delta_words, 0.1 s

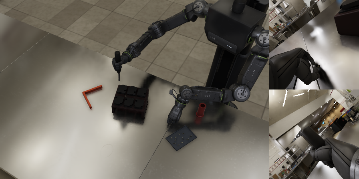R -88 1020 1009, 9 -7 -99, -99 -14 -8, 0, tips 30 55 86, 16 30 60, 5 28 60, -7 25 57, -18 24 55. L 201 1317 878, -10 99 6, 49 0 87, 1, tips 14 -29 90, 15 -49 92, 5 -36 62, -8 -34 55, -18 -33 50. Base. Camera 1326, 0 76 65, 100 0 0

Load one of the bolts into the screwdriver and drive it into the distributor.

R up 1 tipaway 0t498509494i501507485m500508487r499512485l499511483 L left 2 down 3 away 2 ccw 3t500500500i500499500m500500500r500500500l500500500 B500500500
